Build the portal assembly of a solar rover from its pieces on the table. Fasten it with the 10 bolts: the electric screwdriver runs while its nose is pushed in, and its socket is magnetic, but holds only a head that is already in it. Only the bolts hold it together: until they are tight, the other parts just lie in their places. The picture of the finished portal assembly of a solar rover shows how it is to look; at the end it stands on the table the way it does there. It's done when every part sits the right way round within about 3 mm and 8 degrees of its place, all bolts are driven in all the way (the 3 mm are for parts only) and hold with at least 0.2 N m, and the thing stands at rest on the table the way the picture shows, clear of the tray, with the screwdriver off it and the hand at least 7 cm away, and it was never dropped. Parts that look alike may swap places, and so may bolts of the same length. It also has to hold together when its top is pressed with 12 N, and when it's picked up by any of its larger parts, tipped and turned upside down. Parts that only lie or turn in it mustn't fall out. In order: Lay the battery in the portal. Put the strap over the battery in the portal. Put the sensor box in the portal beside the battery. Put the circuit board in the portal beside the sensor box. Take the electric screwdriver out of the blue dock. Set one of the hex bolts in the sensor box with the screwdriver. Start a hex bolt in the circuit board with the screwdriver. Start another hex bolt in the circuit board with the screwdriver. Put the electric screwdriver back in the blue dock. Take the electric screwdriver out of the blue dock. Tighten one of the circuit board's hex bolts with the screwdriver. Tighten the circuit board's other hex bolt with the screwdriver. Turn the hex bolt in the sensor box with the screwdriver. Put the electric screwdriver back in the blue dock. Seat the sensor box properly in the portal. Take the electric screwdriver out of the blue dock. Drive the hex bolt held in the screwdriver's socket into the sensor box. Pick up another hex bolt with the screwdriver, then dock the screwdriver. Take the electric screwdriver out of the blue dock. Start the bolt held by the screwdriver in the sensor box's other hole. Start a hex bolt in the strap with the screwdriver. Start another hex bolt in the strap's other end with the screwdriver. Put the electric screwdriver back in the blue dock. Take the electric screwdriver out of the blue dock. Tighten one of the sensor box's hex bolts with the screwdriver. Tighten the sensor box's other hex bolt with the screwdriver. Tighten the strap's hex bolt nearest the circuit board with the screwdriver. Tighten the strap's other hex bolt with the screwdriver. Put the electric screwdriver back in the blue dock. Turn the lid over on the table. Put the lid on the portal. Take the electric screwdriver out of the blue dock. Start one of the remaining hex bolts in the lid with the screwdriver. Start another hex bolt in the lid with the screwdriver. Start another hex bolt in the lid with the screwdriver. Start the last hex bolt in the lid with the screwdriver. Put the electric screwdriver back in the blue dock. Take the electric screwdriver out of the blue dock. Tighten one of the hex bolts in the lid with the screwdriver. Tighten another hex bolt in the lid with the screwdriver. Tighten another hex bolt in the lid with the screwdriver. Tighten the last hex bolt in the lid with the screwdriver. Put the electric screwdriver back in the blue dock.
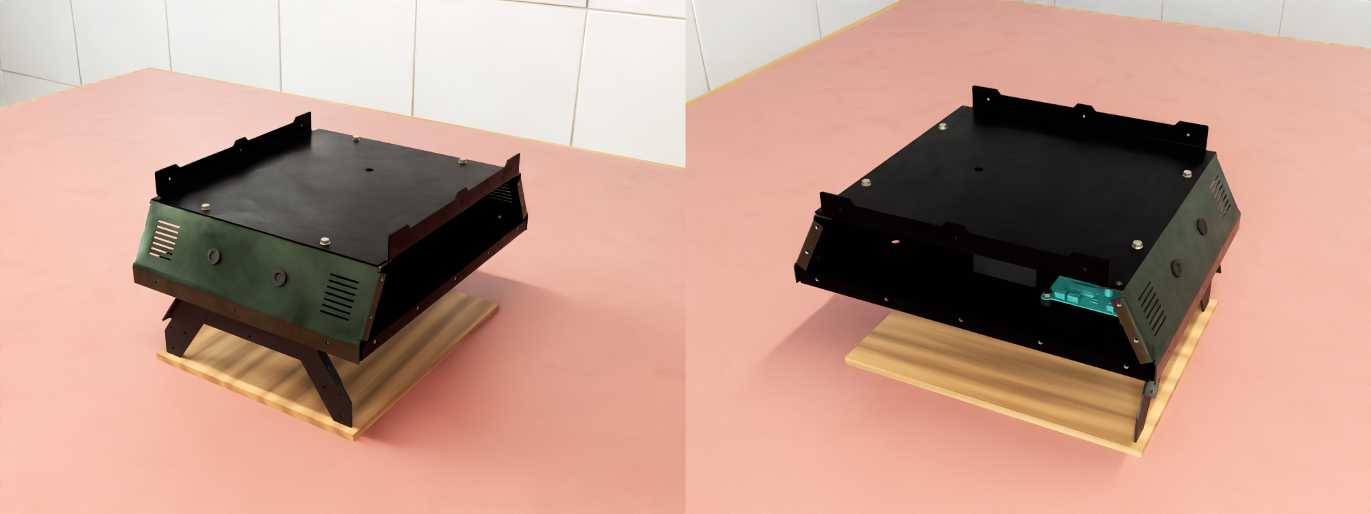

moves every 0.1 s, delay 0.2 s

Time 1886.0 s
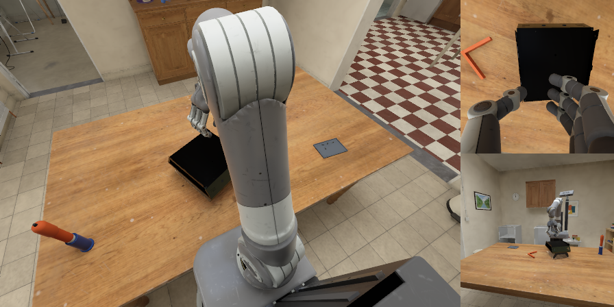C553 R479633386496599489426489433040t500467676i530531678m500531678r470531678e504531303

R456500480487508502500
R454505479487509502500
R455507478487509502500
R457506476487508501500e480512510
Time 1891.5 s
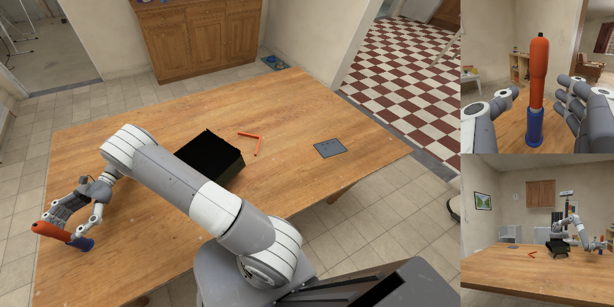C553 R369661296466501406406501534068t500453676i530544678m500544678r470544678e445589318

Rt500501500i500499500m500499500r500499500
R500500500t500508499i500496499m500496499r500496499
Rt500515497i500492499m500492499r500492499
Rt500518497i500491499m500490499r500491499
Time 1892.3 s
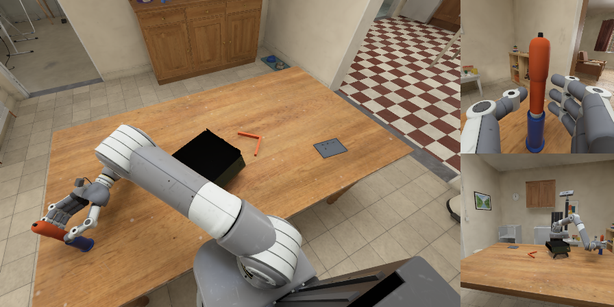C553 R368661294466502406406503534045t500467675i530535678m500535678r470535678e444587316

Ri500494500m500494500r500495500
Rt500505500i500494500m500494500r500495500
Rt500505500i500494500m500494500r500495500
Rt500505500i500494500m500494500r500495500
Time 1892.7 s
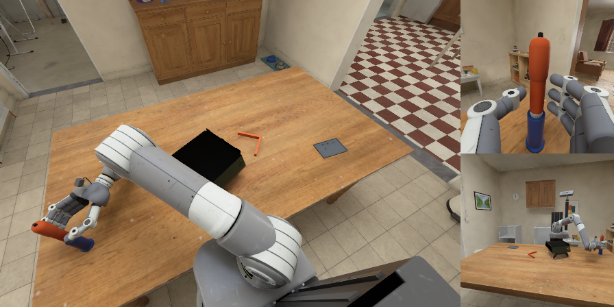C553 R368661294466502406406503534040t500468676i530531678m500531678r470532678e444587316

Rt500505500i500494500m500494500r500495500
Rt500505500i500494500m500494500r500495500
Rt500502500i500494500m500494500r500495500
Rt500500499i500500499m500499500r500499500
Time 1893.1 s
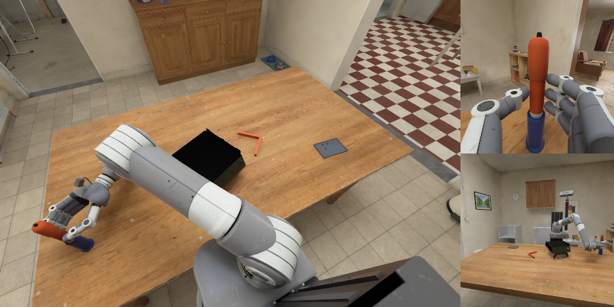C553 R368661294466502406406503534028t500473676i530524678m500524679r470525678e444587316

Rt500510497i500495498m500495498r500496499
Rt500520493i500491497m500490496r500491497
Rt500526490i500487496m500486495r500487496
Rr500487496
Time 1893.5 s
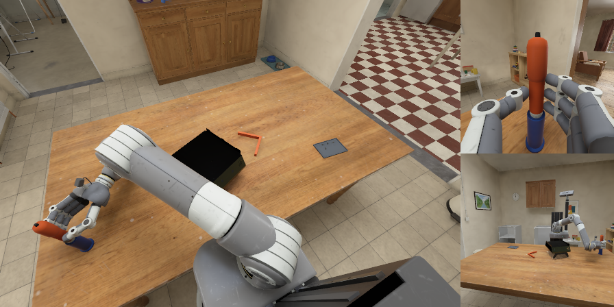C553 R368661294466502406406503534025t500474676i530522678m500522679r470524678e444587316

Ri500487496m500486495
hold
hold
hold
hold
hold
hold
hold
hold
hold
hold
hold
Rr500487495
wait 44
Rt500525489
hold
hold
hold
hold
hold
hold
hold
hold
hold
hold
hold
hold
hold
hold
hold
hold
hold
hold
hold
hold
hold
hold
hold
R500496501e499497496
R500488501
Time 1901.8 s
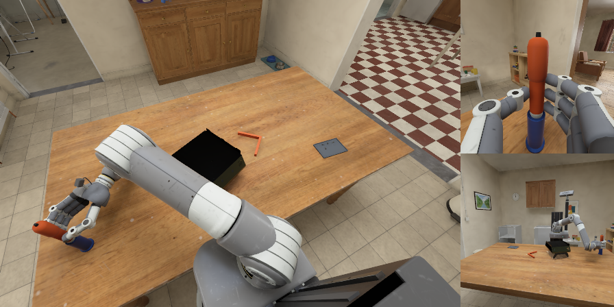C553 R368661294466502406406503534023t500475676i530521678m500522678r470523678e444587316

R500478500
R501468499
R501463499
R501461499e510475491
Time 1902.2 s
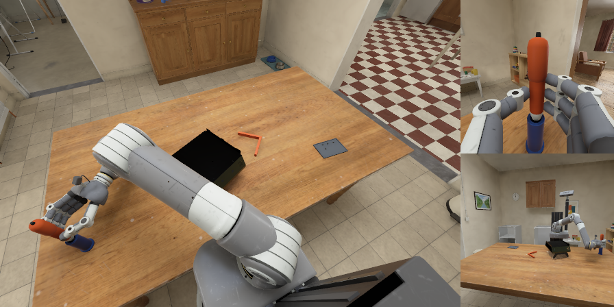C553 R368656294466502406406503534023t500475676i530522678m500522678r470523678e445584315

R503462500
R506465501501501500500
R514468507502504500500
R528472516502508499500t500524490e525464492
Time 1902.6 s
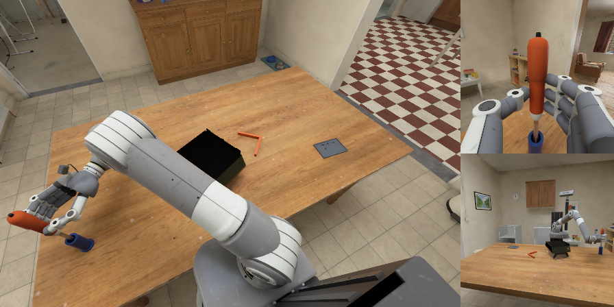C553 R369640294466502406406503534023t500475676i530522678m500522678r470523678e450572311

R538476523503511499500
R541478523504512499500
R541479522504512499500
R541479522504512498500
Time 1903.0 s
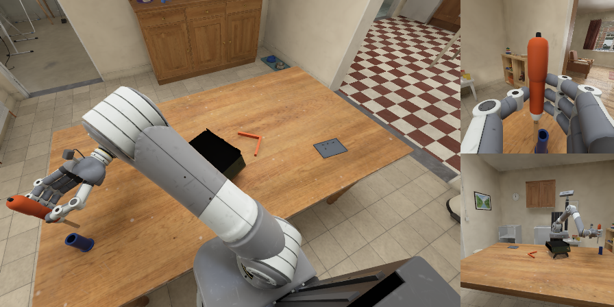C553 R380627300454507411411502546023t500475676i530522678m500522678r470523678e461556308

R541479523504512498500e536470486
R540478523505512499500m500486495
R539478522505512498500
R540478522504512498500
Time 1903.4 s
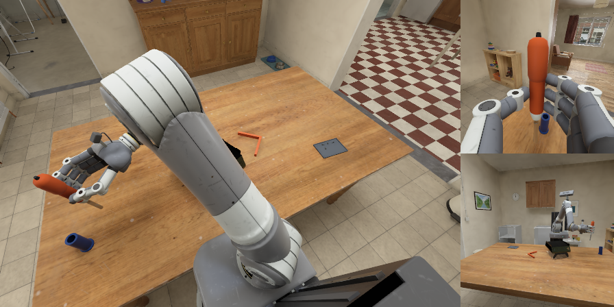C553 R397619310437513423422501563023t500475676i530522678m500522678r470523678e478541302

R542482523504513498500
R544489525503513497500
R544493525503513496500
R544495525504514496500
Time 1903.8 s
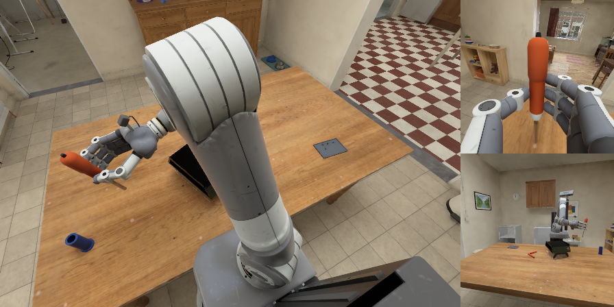C553 R415610321424520439437498578023t500475676i530521678m500522678r470523678e497531295

R545495523504514496500
R544496523503514496500
R543498523503514496500i500488496
R542498523503514496500
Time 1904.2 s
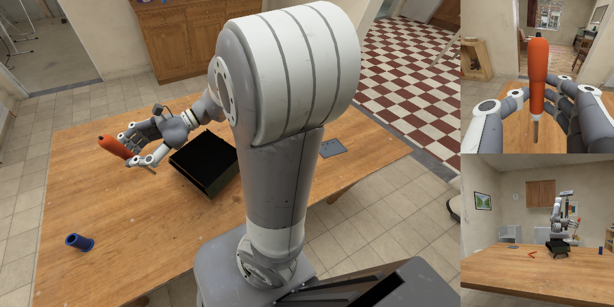C553 R435608332413527458456496590023t500475676i530521678m500522678r470523678e515526287

R542498523503513496500
R542500524503514495500
R542502524502514495500e525502481
R543503523502514495500
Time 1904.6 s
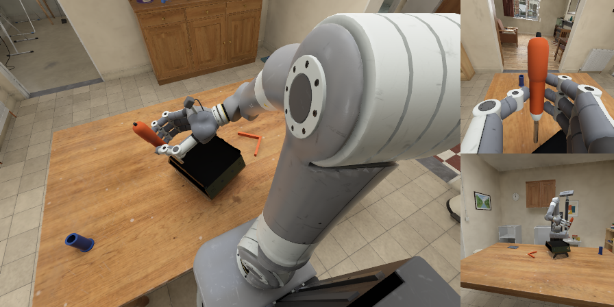C553 R454607343408534479476494597023t500475676i530521678m500522678r470523678e529524279

R543503524502514495500
R543503525501514494500
R543503525501514494500
R543503524501515495500
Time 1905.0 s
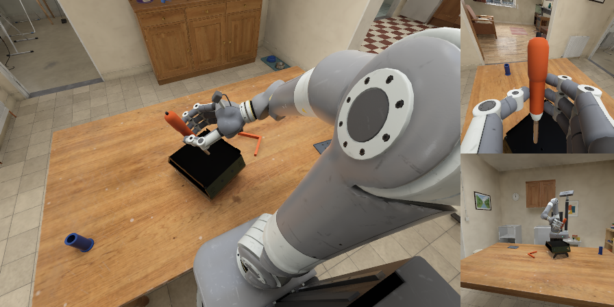C553 R474608354409540501497492600023t500475676i530521678m500522678r470523678e537525271

R542502523501515495500
R542502524501514494500
R541503526500514494500
R541504526500515495500
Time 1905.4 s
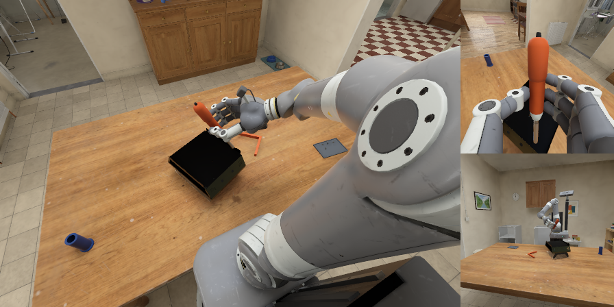C553 R493610365414547521519491598023t500475676i530521678m500522678r470523677e540525267

R542504525500515495500
R543503526499515495500
R543504527498515495500
R542505526499515494500
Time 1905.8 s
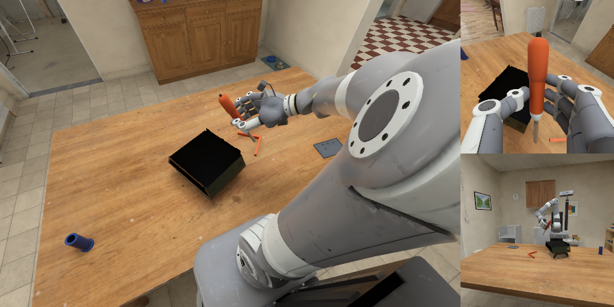C553 R513612377425554539539489591023t500475676i530521678m500522678r470523677e537525268

R541506524499514494500
R541505524499514495500
R542506526498515495500
R544507527498515495500
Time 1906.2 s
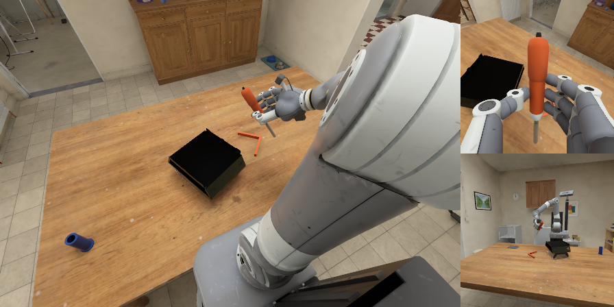C553 R532614388440560552557487581023t500475676i530521678m500522678r470522677e533525276

R543508527498515495500r500488496e484503535
R540509526498515496500
R537510525497515496500
R539511524497515496500
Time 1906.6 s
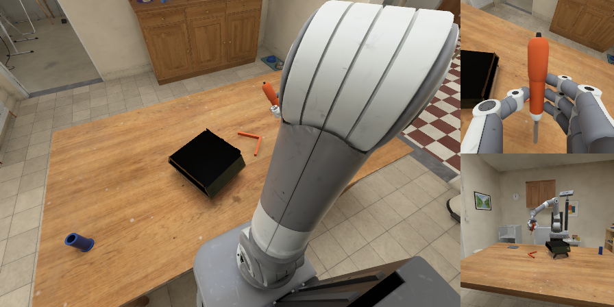C553 R552618399457566562573486567023t500475676i530521678m500522678r470522677e527525289

R539511525497514496500
R540511525497514496500
R540512525497515496500
R541513526497515496500
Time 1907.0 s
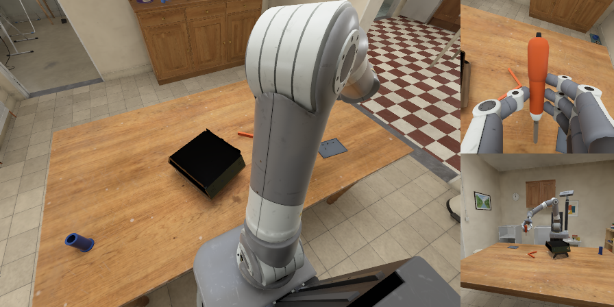C553 R572624411476572566586485548023t500475676i530521678m500522678r470522677e520532310

R540515526497514496500e493524543
R538520525497514496500
R537524524497513497500
R536525522497513498500
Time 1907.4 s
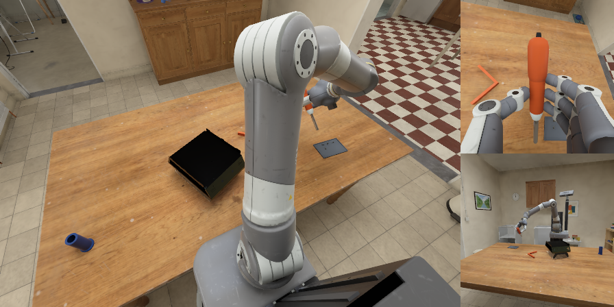C553 R588630421492576565593483532023t500475676i530521678m500521678r470522677e519539324

R537526521496513498500
R535527521496512498500
R534529522497512498500
R533529522497512498500e509541532
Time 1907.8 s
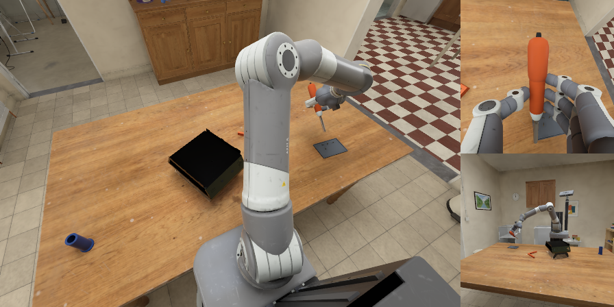C553 R606641430506580560597482514023t500475676i530521678m500521678r470522677e521552342

R533528522497512499500
R533529523497512499500
R533529523497512498500
R529528523497511498500
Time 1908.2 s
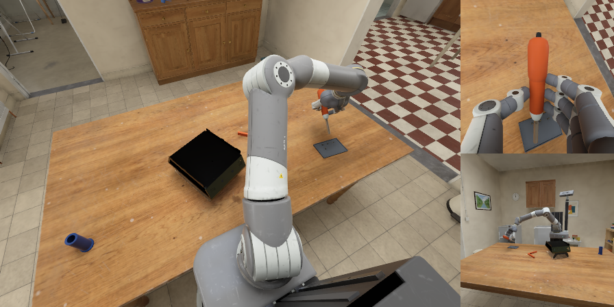C553 R622653439518583553598481497023t500475676i530521678m500521678r470522677e527570356

R522526519498508498500
R513524511499505499500
R506521505500503499500e503520506
R501518501
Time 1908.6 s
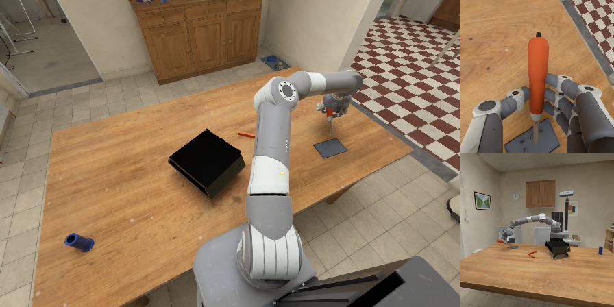C553 R635666448527586544596479483023t500475676i530521678m500521678r470522677e535588364

R499513500
hold
hold
hold
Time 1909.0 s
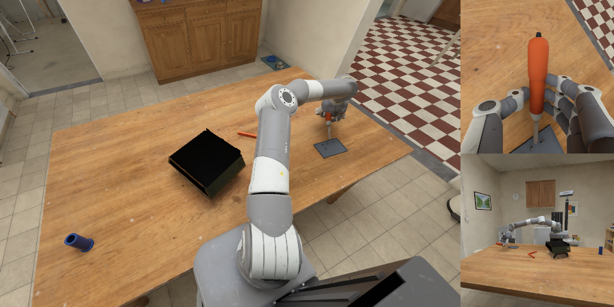C553 R637674449528586543596478480023t500475676i530521678m500521678r470522677e537594366

hold
hold
hold
hold
hold
hold
hold
hold
hold
hold
hold
hold
hold
hold
hold
Rt500525489
hold
hold
hold
hold
hold
hold
hold
hold
Ri500487496
hold
hold
Ri500488496
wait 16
Rr500489497
hold
hold
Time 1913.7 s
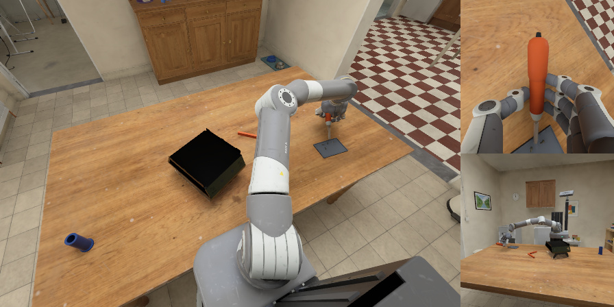C553 R637674449529585543596478480023t500476675i530521678m500521678r470522677e537594366

hold
R499499499
R498498494501499500500
R498498488
R499500487501500500500
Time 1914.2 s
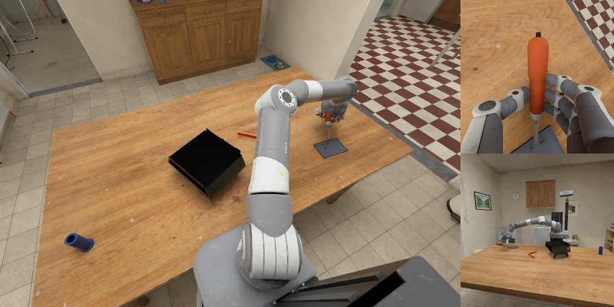C553 R637674449528585544596478480023t500476675i530521678m500521678r470523678e536594366

R500504489501500499500
R499504493
R498501497
R496499499
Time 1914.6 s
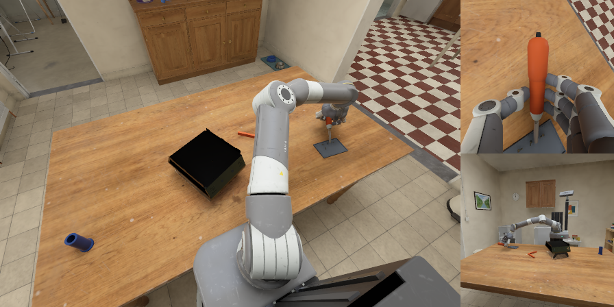C553 R636676444529584545596478480023t500476675i530521678m500521678r470523678e534591365

R495499500i500487496
R495498500
R495498499
R496499498
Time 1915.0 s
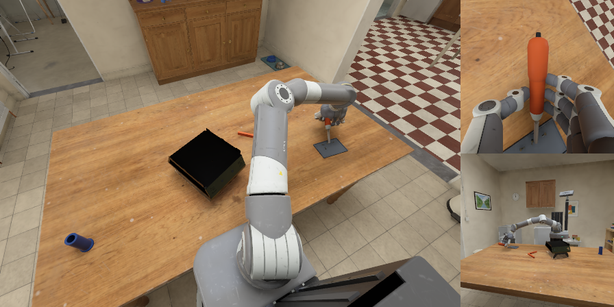C553 R635676444529585545596478481023t500476675i530521678m500521678r470523678e533590365

R496499499
R496496503
R496492506500499500500r500488496
R494493505500497500500
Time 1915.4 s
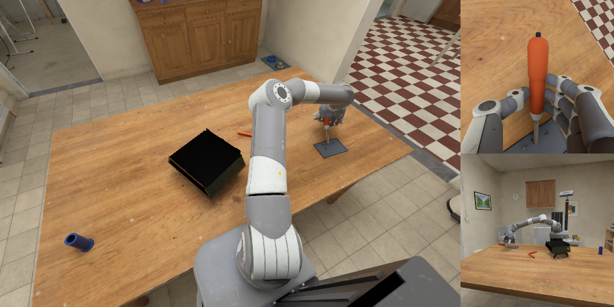C553 R633676444529585545596478480023t500476675i530521678m500521678r470523678e531589365

R492496502500494500500
R489498502500491500500
R487499502501489501500
R485498502501487501500e502491497
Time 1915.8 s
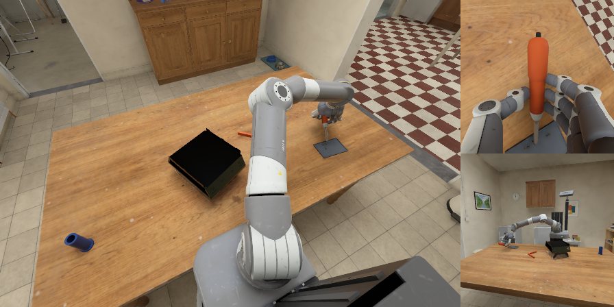C553 R630674446526585547597478487023t500476675i530521678m500521678r470523678e531588364

R484498502500487500500
R485499502500488500500
R487499501500489500500
R490498500500492500500
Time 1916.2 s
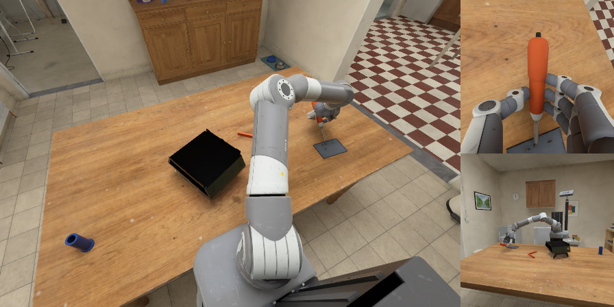C553 R623674447516584551597478506023t500476675i530521678m500521678r470523678e532585363

R492498500500495500500t500524490
hold
R499499500500499501500
hold
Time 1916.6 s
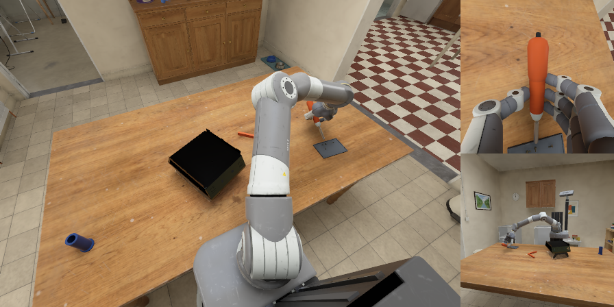C553 R619674448511584553596477516023t500476675i530521678m500521678r470523678e533582362

hold
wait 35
Ri500487495
hold
hold
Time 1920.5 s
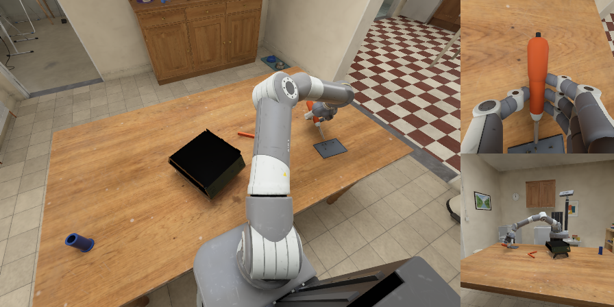C553 R619674448510585553596478517023t500476675i530521678m500521678r470523678e533582362

hold
hold
hold
hold
Rm500487496
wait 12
R499498498501501498500
R498498497503502495500
R498497495505504492500
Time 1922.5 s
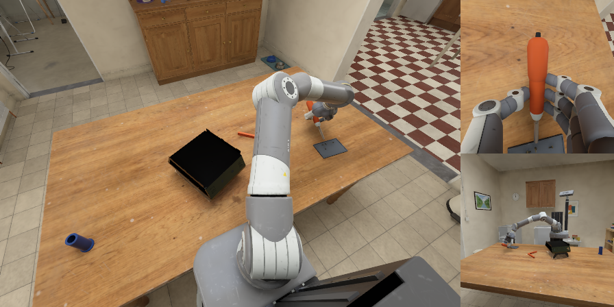C553 R619674448510584553596478517023t500476675i530521678m500521678r470523678e533582362

R498498493507505490500
R498497492508506489500
R498497492508507488500
R498498493507507489500
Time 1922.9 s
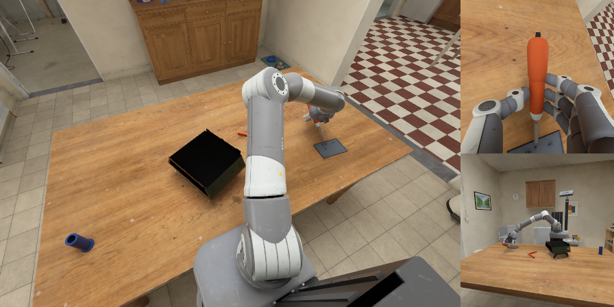C553 R618673446524577559593465508023t500475675i530521678m500521678r470523678e526578360

R498500493506505491500
R500503494504503494500
R502506494
R503505493500501499500
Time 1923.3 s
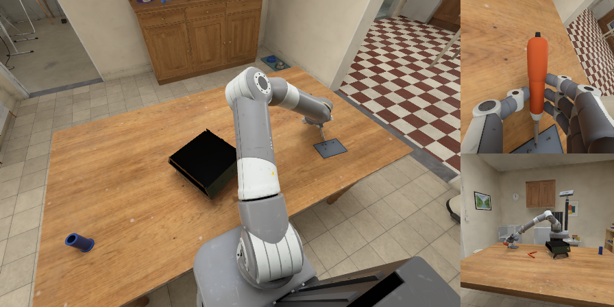C553 R618673443540566563587451496023t500475675i530521678m500521678r470523678e514578360

R503503492
R502500492
R502499492
R503499492
